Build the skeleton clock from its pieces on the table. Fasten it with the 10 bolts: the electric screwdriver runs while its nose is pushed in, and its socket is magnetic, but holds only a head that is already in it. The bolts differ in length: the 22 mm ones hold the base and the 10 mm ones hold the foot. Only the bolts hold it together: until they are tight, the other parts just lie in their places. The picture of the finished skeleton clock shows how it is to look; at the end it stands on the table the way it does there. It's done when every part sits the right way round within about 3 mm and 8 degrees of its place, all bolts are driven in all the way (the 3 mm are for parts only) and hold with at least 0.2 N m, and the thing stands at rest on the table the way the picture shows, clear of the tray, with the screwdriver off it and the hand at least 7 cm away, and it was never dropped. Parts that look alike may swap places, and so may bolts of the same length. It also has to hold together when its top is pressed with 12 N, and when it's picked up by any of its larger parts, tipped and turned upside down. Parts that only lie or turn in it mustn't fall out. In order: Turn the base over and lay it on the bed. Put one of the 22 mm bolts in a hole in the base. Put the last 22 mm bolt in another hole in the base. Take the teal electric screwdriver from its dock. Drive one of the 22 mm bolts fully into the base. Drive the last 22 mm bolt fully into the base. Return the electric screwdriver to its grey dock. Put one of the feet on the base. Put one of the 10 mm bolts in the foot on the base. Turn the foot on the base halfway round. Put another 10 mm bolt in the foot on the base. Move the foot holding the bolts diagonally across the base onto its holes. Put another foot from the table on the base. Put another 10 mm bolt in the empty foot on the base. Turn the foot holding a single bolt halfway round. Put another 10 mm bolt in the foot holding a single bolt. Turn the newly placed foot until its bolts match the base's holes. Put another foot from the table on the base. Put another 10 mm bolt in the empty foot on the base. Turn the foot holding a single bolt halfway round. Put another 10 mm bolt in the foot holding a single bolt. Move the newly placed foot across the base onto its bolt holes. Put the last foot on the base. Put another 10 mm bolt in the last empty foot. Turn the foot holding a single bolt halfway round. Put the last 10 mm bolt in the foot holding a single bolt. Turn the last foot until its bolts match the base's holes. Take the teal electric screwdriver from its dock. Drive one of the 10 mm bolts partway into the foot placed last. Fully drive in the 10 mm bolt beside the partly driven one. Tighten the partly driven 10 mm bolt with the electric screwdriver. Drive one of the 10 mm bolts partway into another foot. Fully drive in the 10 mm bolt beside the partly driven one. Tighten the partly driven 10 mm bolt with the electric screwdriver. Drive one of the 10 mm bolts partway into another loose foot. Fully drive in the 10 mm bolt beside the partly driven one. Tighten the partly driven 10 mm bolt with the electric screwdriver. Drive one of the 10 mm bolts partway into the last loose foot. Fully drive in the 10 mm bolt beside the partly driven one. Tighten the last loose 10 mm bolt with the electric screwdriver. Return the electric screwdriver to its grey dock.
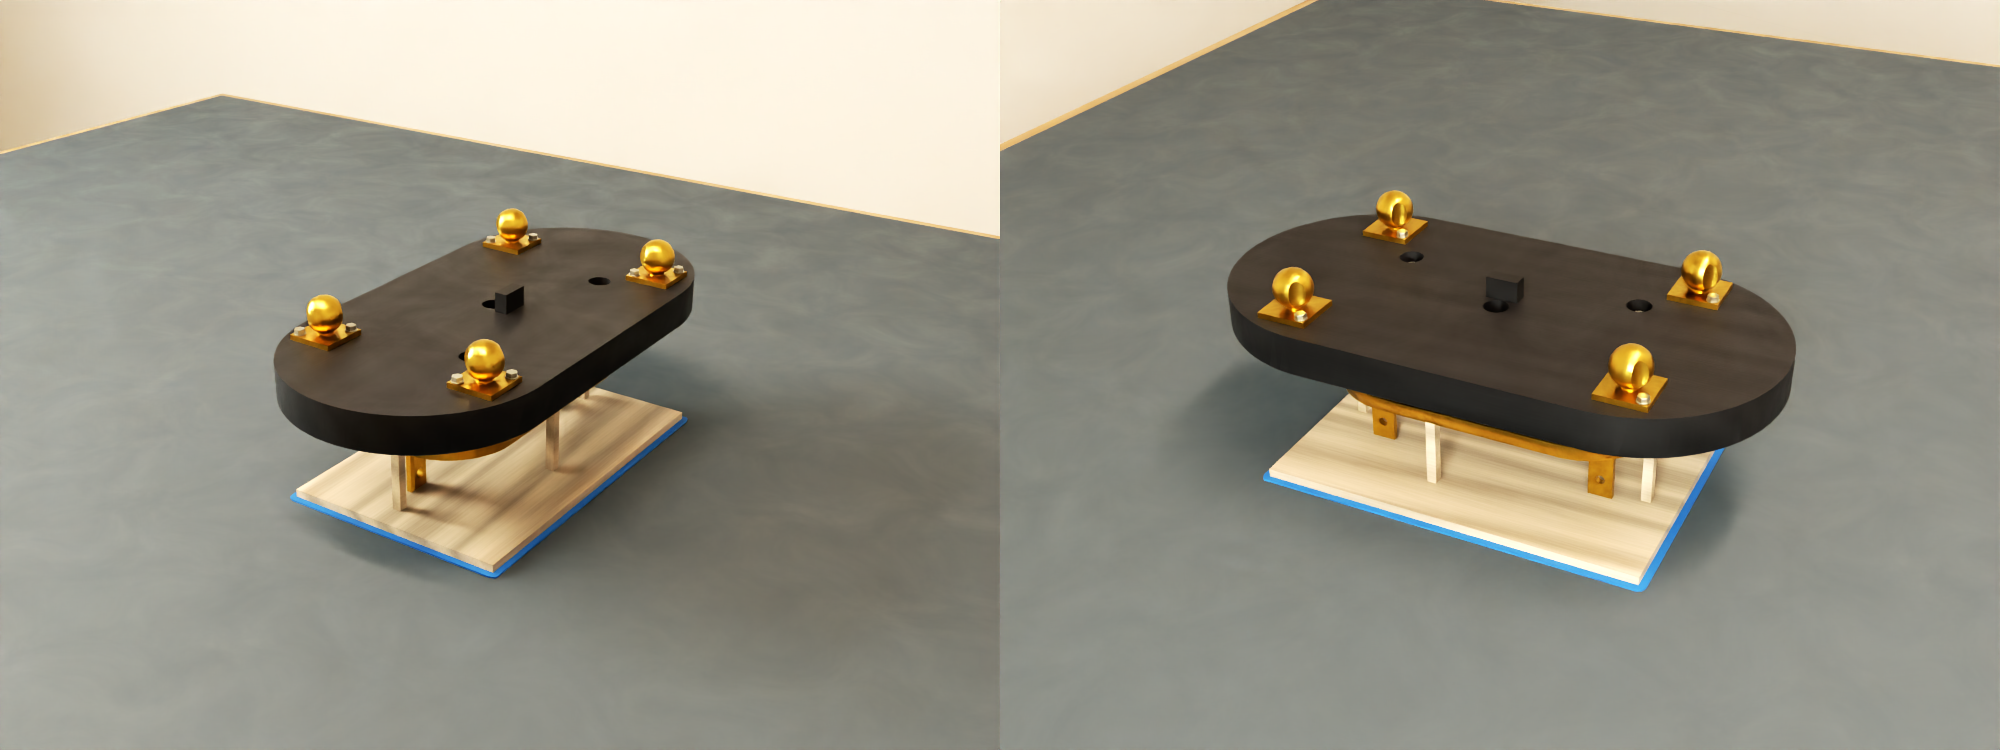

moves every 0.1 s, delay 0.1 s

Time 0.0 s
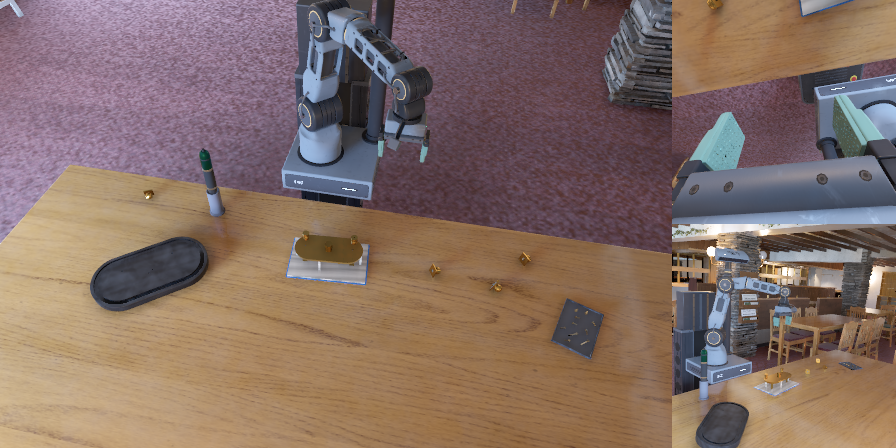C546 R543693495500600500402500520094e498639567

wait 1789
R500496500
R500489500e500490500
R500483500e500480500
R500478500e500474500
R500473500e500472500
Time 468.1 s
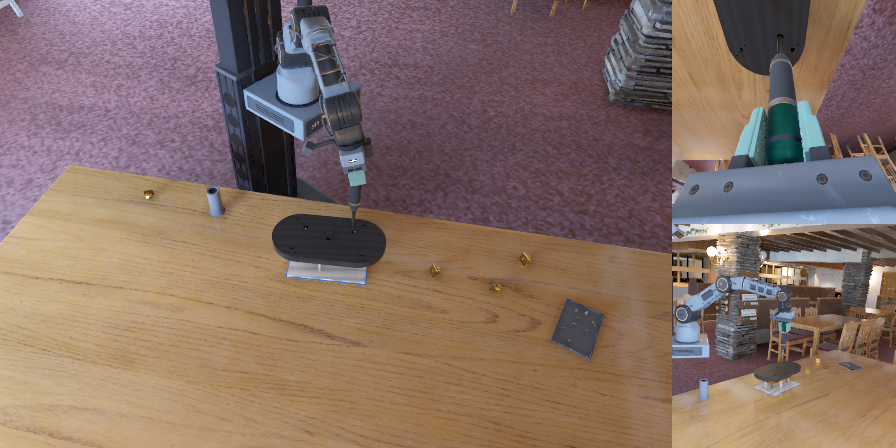C546 R515694474520598502495499600029e485638555

R500498500500515500500
R500499500500519500500
R500499501499520500500
R500499501499519501500
R500498500500515500500
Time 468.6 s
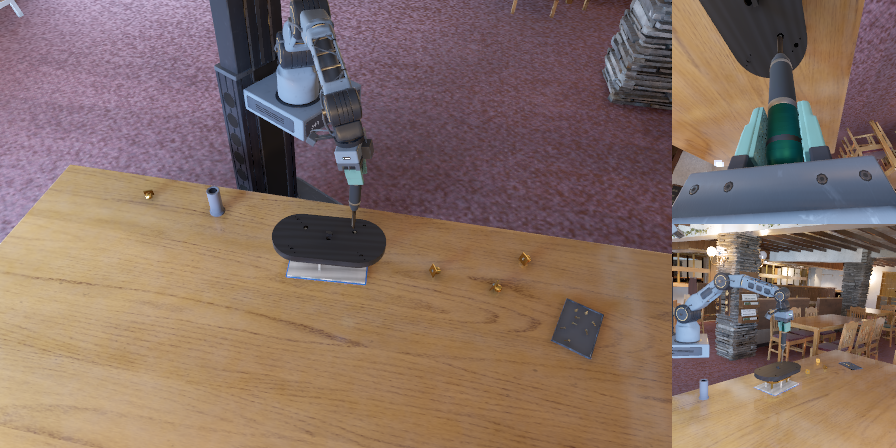C546 R515694474520598495527500596029e485634558

R500499500501510500500
R500499500500506500500
hold
hold
hold
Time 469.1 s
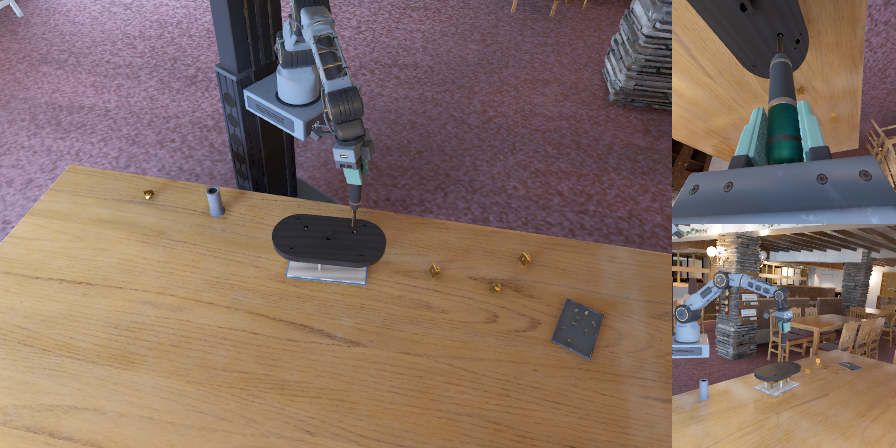C546 R515694474519598492540500591029e485632560

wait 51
R500500500
R502502500
R503505499
R503508499
R502508500
R501505500
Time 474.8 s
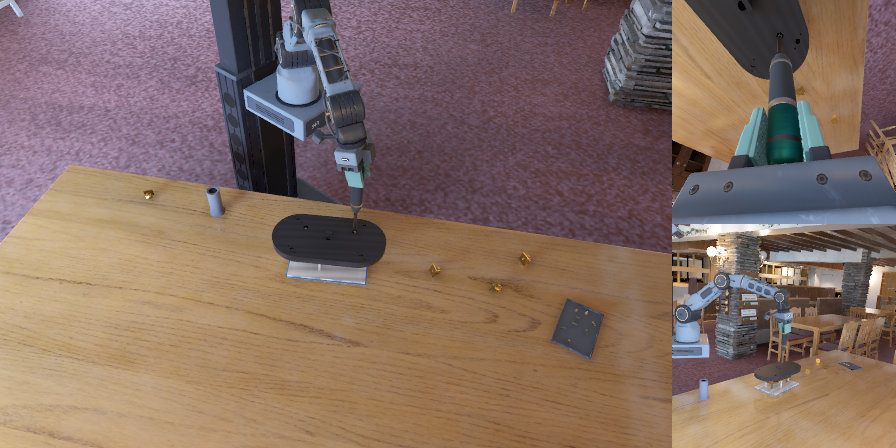C546 R516697474519598492540500592029e486633559

R500502500
R499501500
R500501501
R500500500
hold
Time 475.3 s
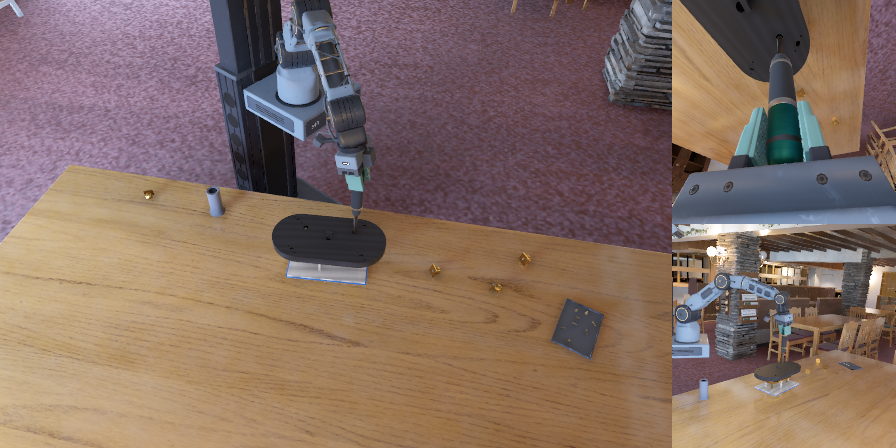C546 R516699474519598492540500592029e486634559

hold
hold
hold
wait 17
R500501500
R500503501
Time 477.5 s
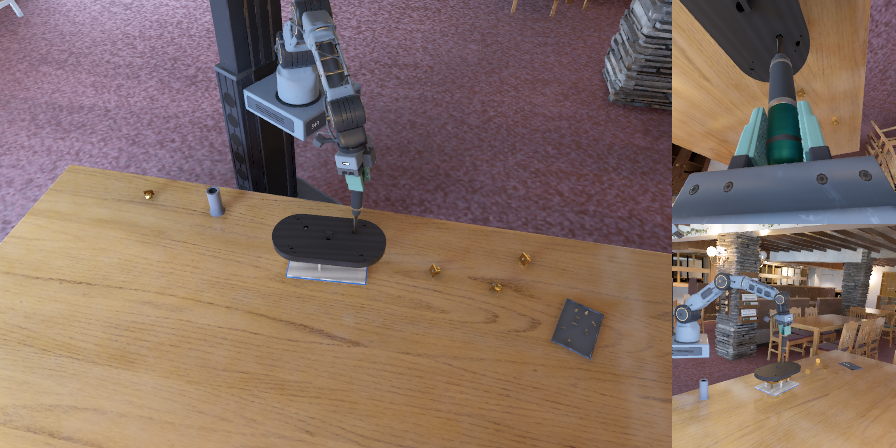C546 R516699474519598492540500592029e486634559

R500504501
R500504500
hold
R500504500
R500505500
